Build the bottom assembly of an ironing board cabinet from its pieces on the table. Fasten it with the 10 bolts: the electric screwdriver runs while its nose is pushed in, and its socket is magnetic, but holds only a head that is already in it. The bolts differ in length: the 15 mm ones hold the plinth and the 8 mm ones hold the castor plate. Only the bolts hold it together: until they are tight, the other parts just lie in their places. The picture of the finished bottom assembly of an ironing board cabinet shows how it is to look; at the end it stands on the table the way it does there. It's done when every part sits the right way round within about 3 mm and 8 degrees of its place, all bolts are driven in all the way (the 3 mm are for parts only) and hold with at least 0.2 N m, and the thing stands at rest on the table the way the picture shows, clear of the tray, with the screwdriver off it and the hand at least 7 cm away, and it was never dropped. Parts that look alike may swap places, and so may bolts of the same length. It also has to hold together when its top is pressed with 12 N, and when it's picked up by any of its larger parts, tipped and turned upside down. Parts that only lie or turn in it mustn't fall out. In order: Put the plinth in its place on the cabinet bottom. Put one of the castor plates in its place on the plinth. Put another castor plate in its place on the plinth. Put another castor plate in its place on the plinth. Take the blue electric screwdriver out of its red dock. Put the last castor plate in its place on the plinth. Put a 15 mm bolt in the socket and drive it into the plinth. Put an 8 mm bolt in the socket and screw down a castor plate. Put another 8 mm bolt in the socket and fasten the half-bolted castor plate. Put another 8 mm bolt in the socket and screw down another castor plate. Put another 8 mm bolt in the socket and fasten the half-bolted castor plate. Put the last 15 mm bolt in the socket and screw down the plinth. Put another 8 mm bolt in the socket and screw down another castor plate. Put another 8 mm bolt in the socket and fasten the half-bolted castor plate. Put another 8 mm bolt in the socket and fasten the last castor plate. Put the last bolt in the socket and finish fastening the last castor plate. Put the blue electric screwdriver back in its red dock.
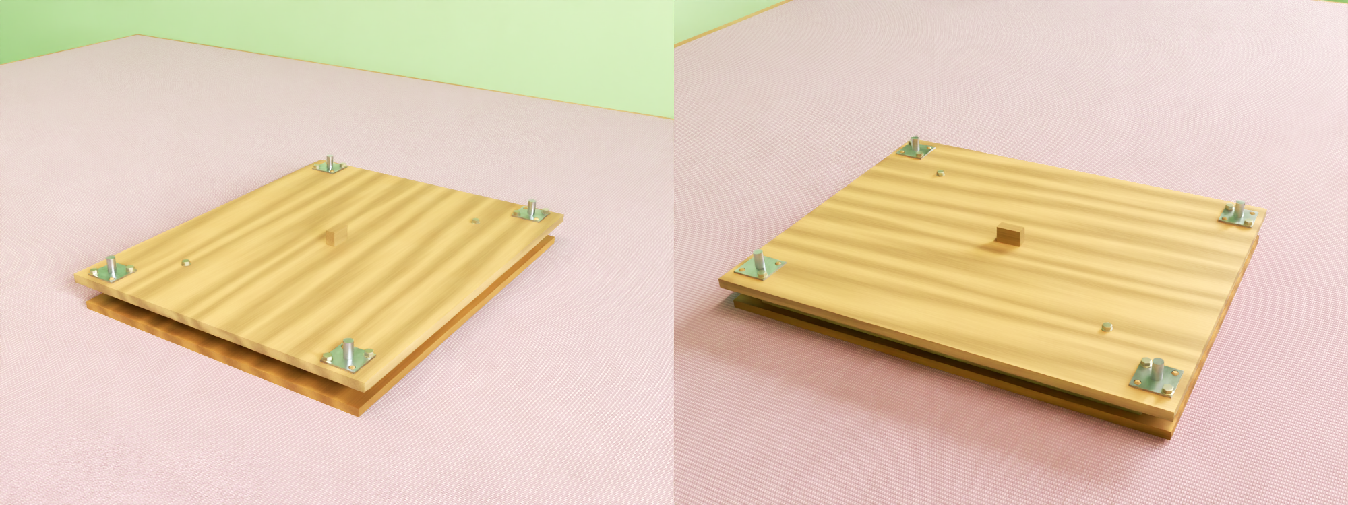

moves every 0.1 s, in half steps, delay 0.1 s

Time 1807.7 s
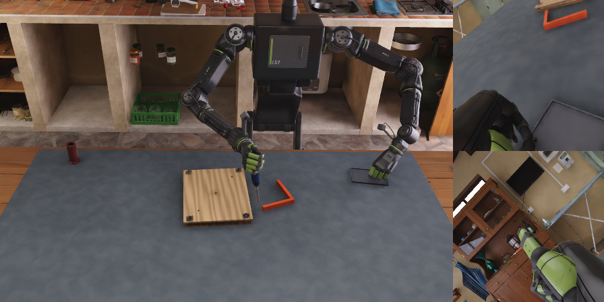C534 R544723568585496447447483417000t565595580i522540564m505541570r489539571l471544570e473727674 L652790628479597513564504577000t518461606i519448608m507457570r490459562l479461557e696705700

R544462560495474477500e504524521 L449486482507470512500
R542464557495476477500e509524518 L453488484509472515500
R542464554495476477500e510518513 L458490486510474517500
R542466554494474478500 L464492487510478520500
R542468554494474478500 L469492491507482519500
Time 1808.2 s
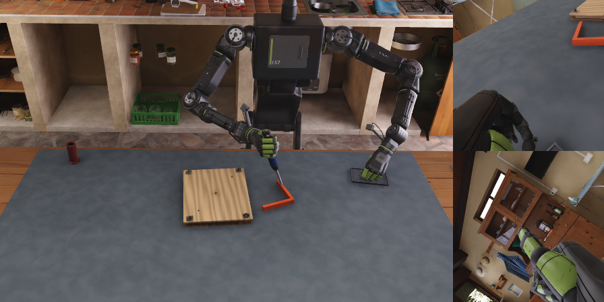C534 R557713583592476468464488407000t565595580i522540564m505541570r489539571l471544570e474733679 L640788623462592514542504591000t518461606i519448608m507457570r490459562l479461557e695707697

R544470553496476479500 L474494492507484519500
R542468549496476479500 L476492491506484517500
R543470547495476477500 L477494493507486515500
R543472547494474478500 L478494495507488515500
R543476544494474478500 L481494495504488514500
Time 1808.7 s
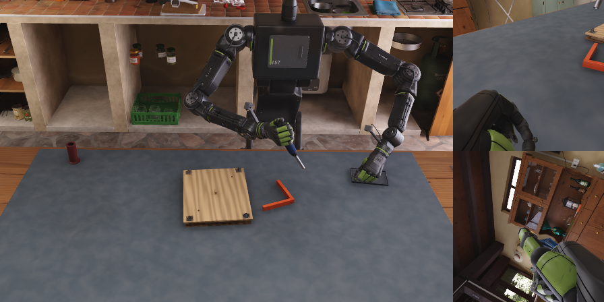C534 R568706596590457487481490402000t565595580i522540564m505541570r489539571l471544570e475731676 L634786621448584513530503595000t518461606i519448608m507457570r490459562l479461557e694709697

R543476539496476479500 L482494494504490514500e495508496
R541480536496480482500 L484496496503490512500
R533482531495482484500 L484494496503490512500
R524488523497486488500 L484494496503490512500
R515490517498492492500 L484496496502490511500
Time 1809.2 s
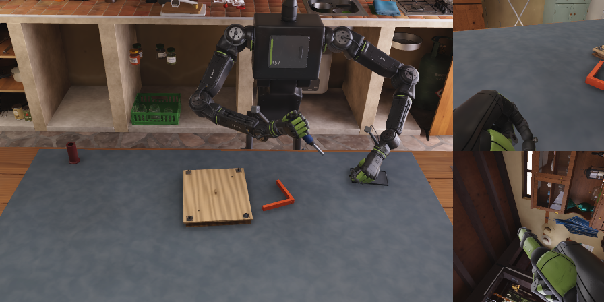C534 R579700606581441507500487401000t565595580i522540564m505541570r489539571l471544570e481729670 L629785619435576510519503598000t518461606i519448608m507457570r490459562l479461557e692713697

R508494509500496496500 L484496496502492511500
R502496503499498498500 L484496496502492511500
L485496498502492511500
R497496502 L485496498502492511500
L486496497502492511500
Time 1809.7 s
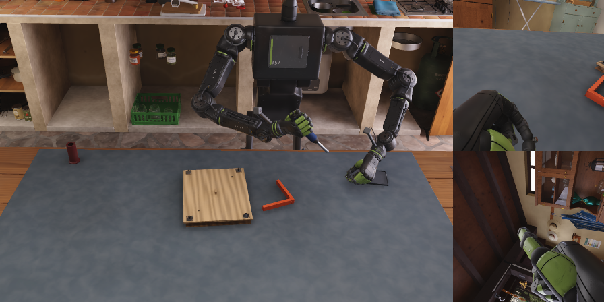C534 R580700607579440509501486401000t565595580i522540564m505541570r489539571l471544570e482729669 L625785617428569507512502599000t518461606i519448608m507457570r490459562l479461557e691716698

L487496498500492512500
L485496498500492512500
L485496498502494511500
L484496496502494511500
L482496497500494512500
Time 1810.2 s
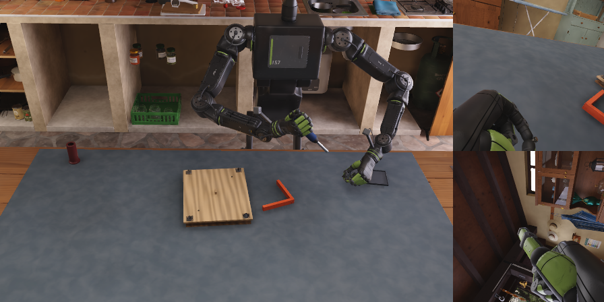C534 R580700607579440509501486401000t565595580i522540564m505541570r489539571l471544570e482729669 L621784616420560502504501600000t518461606i519448608m507457570r490459562l479461557e688721699

L482496497500494512500e483530510
L484496496500494512500
L481496495501494513500
L482496494501496513500
L481494495499496514500e477530509
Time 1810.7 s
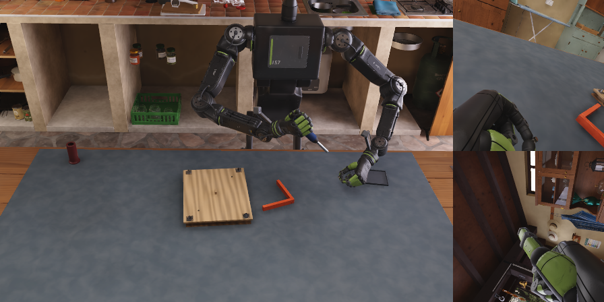C534 R580700607579440509501486401000t565595580i522540564m505541570r489539571l471544570e482729669 L616783614414550499499501600000t518461606i519448608m507457570r490459562l479461557e684728702

L479492496499496514500
L479492496499496514500e475530508
L480490494499496514500
L478490495499498514500
L478488495499498514500
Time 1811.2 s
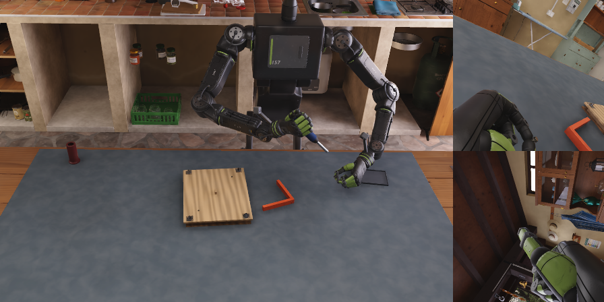C534 R580700607579440509501486401000t565595580i522540564m505541570r489539571l471544570e482729669 L610781612408538496496500600000t518461606i519448608m507457570r490459562l479461557e678735704

L482490497500498512500
L487490498
L493492500
hold
hold
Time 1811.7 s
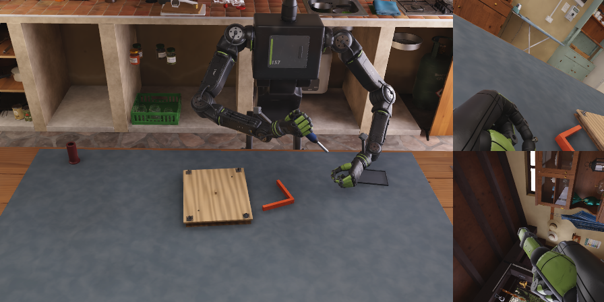C534 R580700607579440509501486401000t565595580i522540564m505541570r489539571l471544570e482729669 L608779611406533495495500600000t518461606i519448608m507457570r490459562l479461557e676737703

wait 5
L497494502
L497492502m500500501r500500501
Lt500499499
hold
Ll500500501
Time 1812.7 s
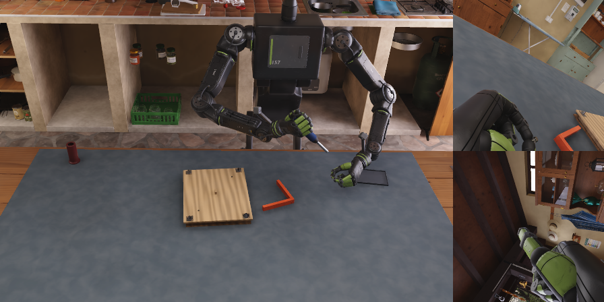C534 R580700607579440509501486401000t565595580i522540564m505541570r489539571l471544570e482729669 L607778611406533495495500600000t517461606i519448608m507457571r490459563l479461557e676737703

hold
hold
hold
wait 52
R500500504
R504510507499504503500
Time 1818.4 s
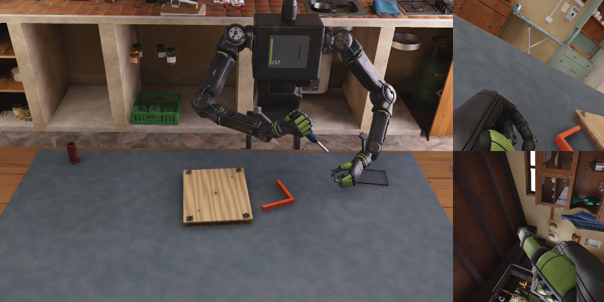C534 R580700607579440509501486401000t565595580i522540564m505541570r489539571l471544570e482729669 L607778611406533495495500600000t517461606i519448608m507457571r490459563l478461558e676737703

R513526513497508507500
R522542517496512509500
R529554520495516510500e527528517
R531560521494516513500
R529558517494514513500
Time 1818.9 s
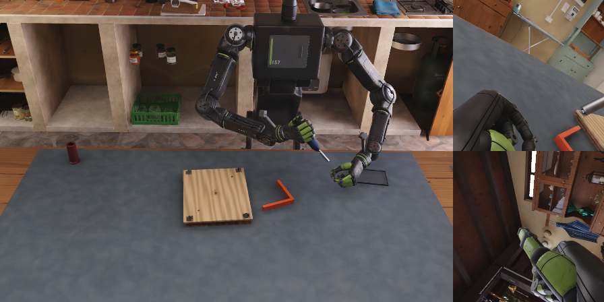C534 R587713610585448502491482402000t565595580i522540564m505541570r489539571l471544570e487736673 L608778611406533495495500600000t517461606i519448608m507457571r490459563l478461558e676737703

R526546512495510508500
R519532507498506504500
R512520504
R508510502
R505506501
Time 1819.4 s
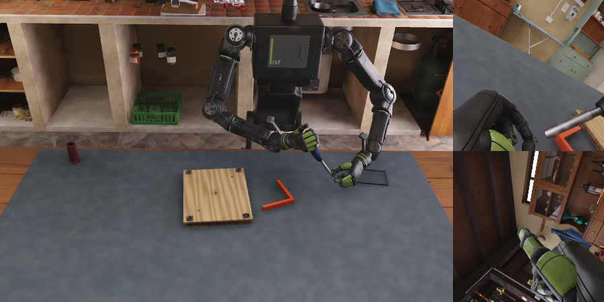C534 R592722611587451499487479403000t565595580i522540564m505541570r489539571l471544570e493740675 L608778611406533495495500600000t517461606i519448608m507457571r490459563l478461558e676737703

hold
R499498503
hold
L499496503
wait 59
L497496502
L498494504
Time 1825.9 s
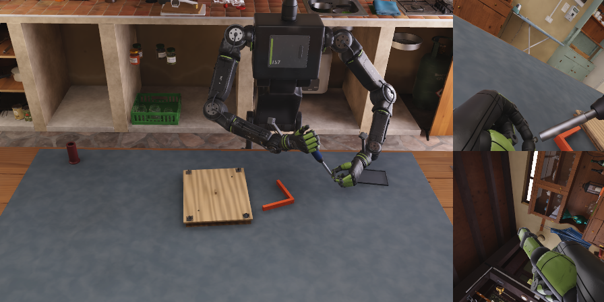C534 R592723611587451499487480403000t565595580i522540564m505541570r489539571l471544570e494740675 L608778611406533495495500600000t517461606i519448608m507457571r490459563l478461558e676736703

L499492503
L499492503
hold
L497494502
L497494502
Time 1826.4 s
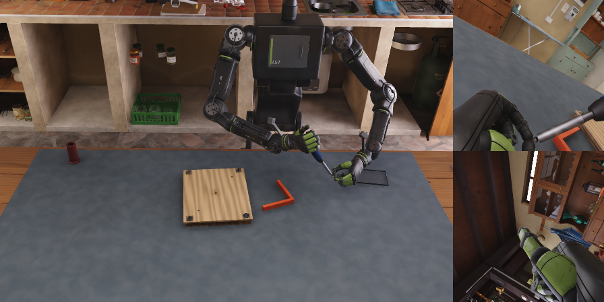C534 R592723611587451499487480403000t565595580i522540564m505541570r489539571l471544570e494740675 L608777611406533495495500600000t517461606i519448608m507457571r490459563l478461558e677736704

L497494502
L497496502498498501500
L497498502496496500500
L494498501500502500500
L494498501505508501500
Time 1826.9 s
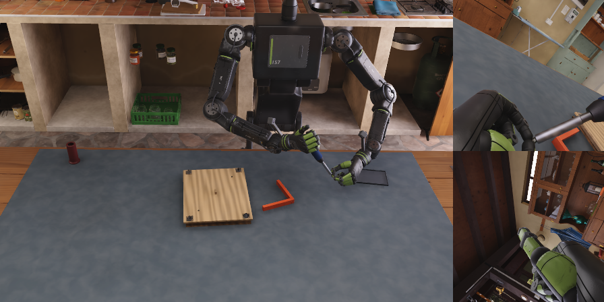C534 R592723611587451499487480403000t565595580i522540564m505541570r489539571l471544570e494740675 L607777611406533493493501600000t517461606i519448608m507457571r490459563l478461558e676737705

L497498499500500500500
L498500501493490500500e485520518
L495498503499498498500e488514507
L494498501509512499500
L497498499503504501500
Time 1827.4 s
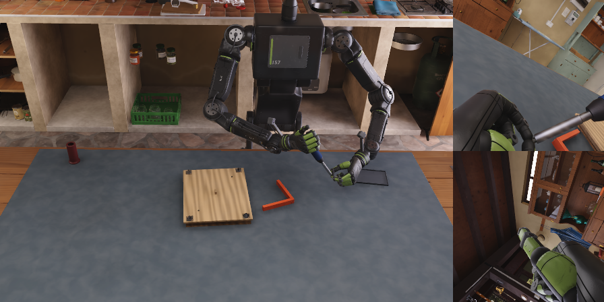C534 R592723612587451499487479403000t565595580i522540564m505541570r489539571l471544570e494740675 L606777611406533495495500600000t517461606i519448608m507457571r490459563l478461558e675737703

L498500501493490500500
hold
L497496502502502499500
L497498502507510500500
L500498500507512500500
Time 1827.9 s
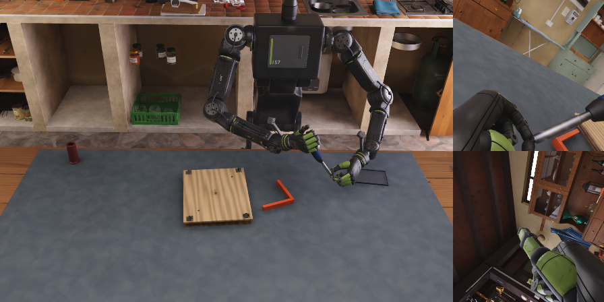C534 R592723612587451499487479403000t565595580i522540564m505541570r489539571l471544570e494740675 L606777611406533495495500600000t517461606i519448608m507457571r490459563l478461558e675738704

L501496502507510500500
L501494502506508499500
L500494504499498498500
L500494504490488499500
L499496505487482501500t500499500
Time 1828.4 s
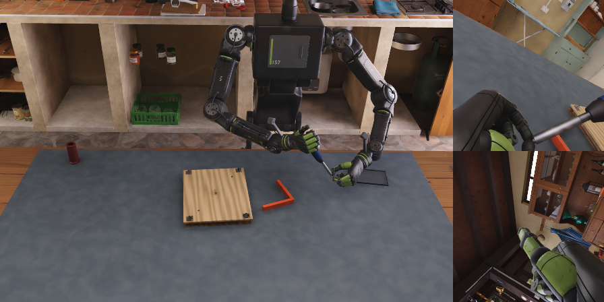C534 R592723611587451499487480403000t565595580i522540564m505541570r489539571l471544570e494740675 L607777611406533500499497600000t517461606i519448608m507457571r490459563l478461558e676737704

L498496504487482501500
L499496503496494500500t501499500
L501496502507510500500
L502496499512516500500
L500496500511514498500
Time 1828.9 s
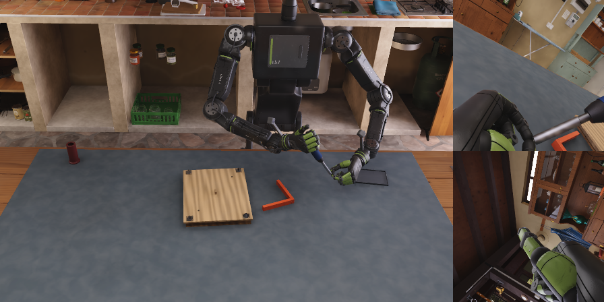C534 R592723612587451499487480403000t565595580i522540564m505541570r489539571l471544570e494740675 L607776611406532493493501600000t518461606i519448608m507457571r490459563l478461558e675738706

L499496503502504499500
L500496504496494500500e499504510
L499498505496492500500
L498500501
L497504499
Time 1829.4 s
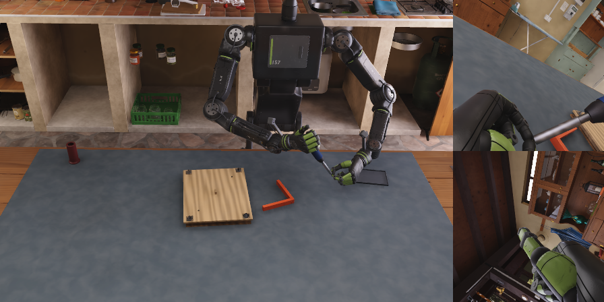C534 R592723612587451499487480403000t565595580i522540564m505541570r489539571l471544570e494740675 L607776612406533496495499600000t518461606i519448608m507457571r490459563l478461558e676737705

L499506498
L501506502
L502504503
L502502503t499499500m500500501
L501502502
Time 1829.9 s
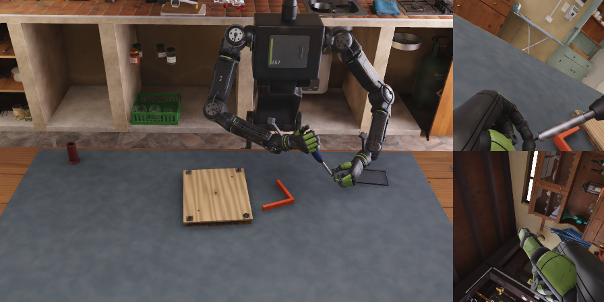C534 R592723611587451499487480403000t565595580i522540564m505541570r489539571l471544570e494740675 L608778611406533496495499600000t518461606i519448608m507457571r490459563l478461558e675738705

hold
hold
Li500501499
hold
hold
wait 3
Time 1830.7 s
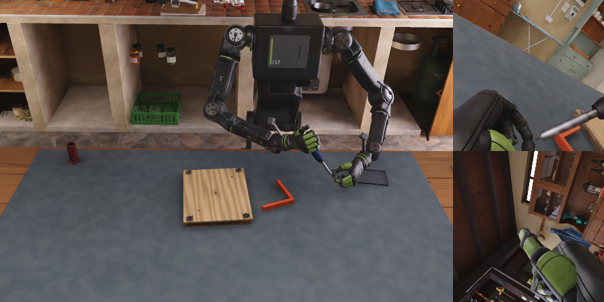C534 R592723611587451499487480403000t565595580i522540564m505541570r489539571l471544570e494740675 L608779611406533496495499600000t517460606i519449608m507457572r490459563l478461558e675738705

hold
hold
hold
hold
hold
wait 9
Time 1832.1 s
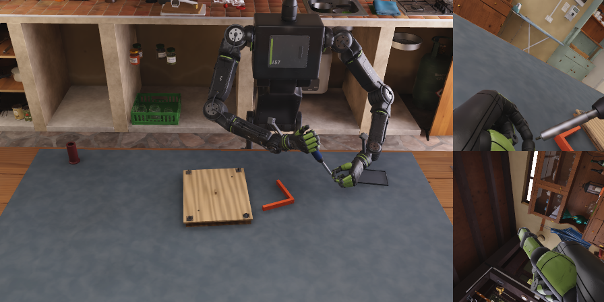C534 R592723611587451499487480403000t565595580i522540564m505541570r489539571l471544570e494740675 L608779611406533496495499600000t517460606i519449608m507457572r490459563l478461558e675738705

hold
hold
hold
hold
hold
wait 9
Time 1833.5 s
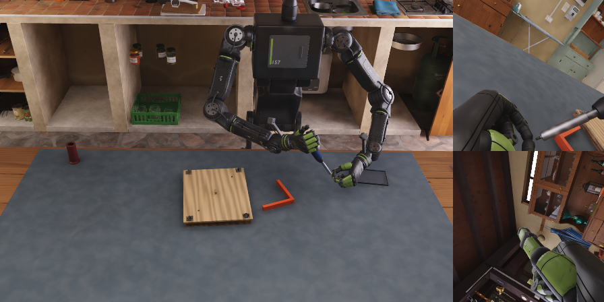C534 R592723611587451499487480403000t565595580i522540564m505541570r489539571l471544570e494740675 L608779611406533496495499600000t517460606i519449608m507457572r490459563l478461558e675738705

hold
hold
hold
hold
hold
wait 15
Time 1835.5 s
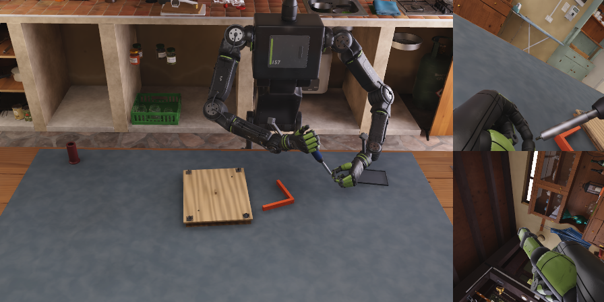C534 R592723611587451499487480403000t565595580i522540564m505541570r489539571l471544570e494740675 L608779611406533496495499600000t517460606i519449608m507457572r490459563l478461558e675738705

hold
hold
hold
hold
hold
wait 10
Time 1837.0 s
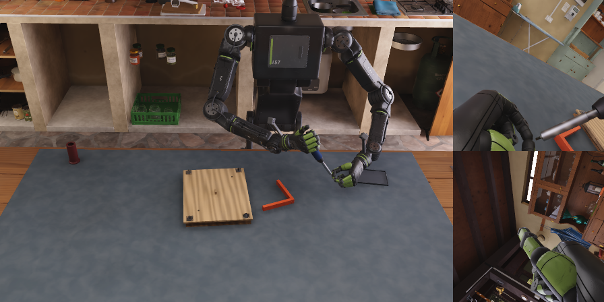C534 R592723611587451499487480403000t565595580i522540564m505541570r489539571l471544570e494740675 L608779611406533496495499600000t517460606i519449608m507457572r490459563l478461558e675738705

hold
hold
hold
hold
hold
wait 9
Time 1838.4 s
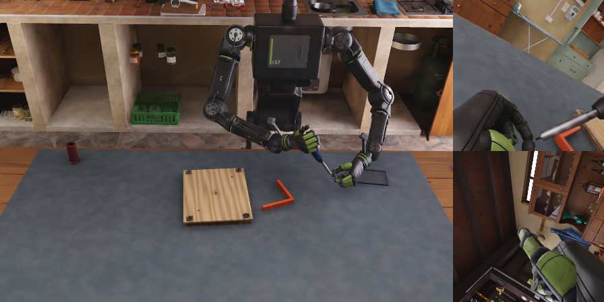C534 R592723611587451499487480403000t565595580i522540564m505541570r489539571l471544570e494740675 L608779611406533496495499600000t517460606i519449608m507457572r490459563l478461558e675738705

hold
hold
hold
hold
hold
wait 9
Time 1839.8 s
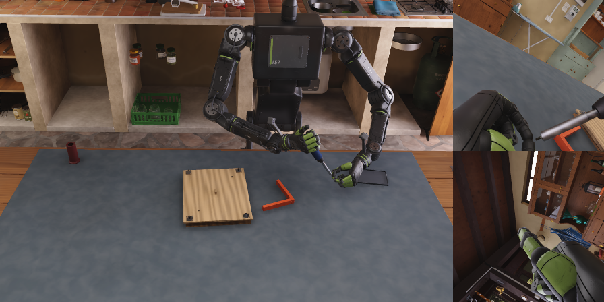C534 R592723611587451499487480403000t565595580i522540564m505541570r489539571l471544570e494740675 L608779611406533496495499600000t517460606i519449608m507457572r490459563l478461558e675738705

hold
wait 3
R497496502
R495492503
R491488501
R484486496500502504500
